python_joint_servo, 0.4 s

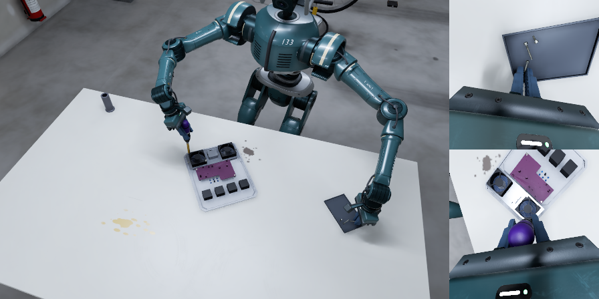R joints 79 30 -75 68 -80 87 109, 553 -120 172, -13 38 -91, 95 31 0, 32. L joints 64 72 -87 59 -86 67 -70, 424 604 15, 0 0 -100, -83 -56 0, 6. Torso joints 376. Base. Camera 1160 492 1136, -51 -36 -78, -58 82 0
right.servo_j([1.378, 0.520, -1.313, 1.189, -1.388, 1.517, 1.900])
right.gripper.move(0.032)
left.servo_j([1.122, 1.250, -1.523, 1.030, -1.495, 1.171, -1.220])
left.gripper.move(0.006)
torso.move(0.376)
base.move(0.000, 0.000, 0.000)

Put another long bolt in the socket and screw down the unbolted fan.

right.servo_j([1.350, 0.537, -1.318, 1.209, -1.398, 1.486, 1.891])
right.gripper.move(0.000)
left.servo_j([1.113, 1.255, -1.526, 1.043, -1.495, 1.158, -1.212])
left.gripper.move(0.000)
torso.move(0.385)
